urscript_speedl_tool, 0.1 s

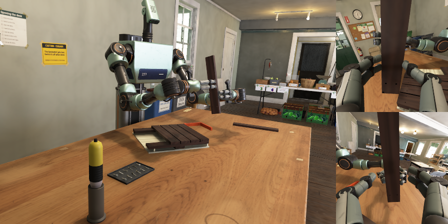R 188 108 1135, 73 0 69, 67 -26 -70, 71, tips 0 -45 145, 12 43 146, -12 43 147. L 246 157 1172, -72 -5 -69, -68 27 69, 42, tips 0 30 145, 12 -29 146, -12 -29 146. Base. Camera 1168, 1 21 98, 100 -5 0

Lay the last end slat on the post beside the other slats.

speedl(in_tool([0.000, 0.000, 0.000, 0.00, 0.00, 0.00]), a=5) # right
rq_move(110) # right
set_thumb([0.000, 0.000, 0.000]) # right
set_index([0.000, 0.000, 0.000]) # right
set_middle([0.000, 0.000, 0.000]) # right
speedl(in_tool([0.000, 0.000, 0.000, 0.00, 0.00, 0.00]), a=5) # left
rq_move(201) # left
set_thumb([0.000, 0.000, 0.000]) # left
set_index([0.000, 0.000, 0.000]) # left
set_middle([0.000, 0.000, 0.000]) # left
set_base([-0.140, 0.270, 0.01])
